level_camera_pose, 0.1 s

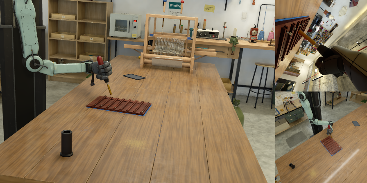R -174 404 1689, -13 -2 -99, 96 -27 -12, 0, tips 44 78 121, 27 51 78, 7 49 78, -13 43 74. Base. Camera 566, 2 28 96, 100 -7 0
R457601672487498401596473488000t500500500i500500500m500500500r500500500 B500500500

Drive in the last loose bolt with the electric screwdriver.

R458600672488502401598484488000t497507495i500504487m500502495r499507489
